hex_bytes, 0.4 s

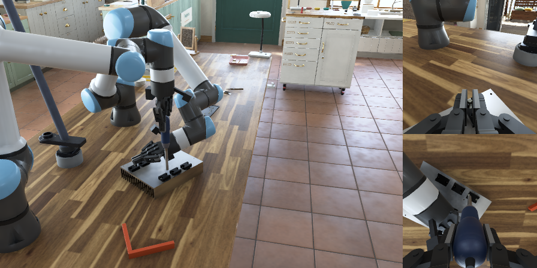R -122 519 1093, 0 100 -2, -22 -2 -97, 34. L -226 686 1143, -90 32 -28, -30 1 96, 6. Camera 781, 0 46 89, 100 0 0

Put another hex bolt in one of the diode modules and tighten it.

800800800800800800B747EB7FC82B800800800EA1
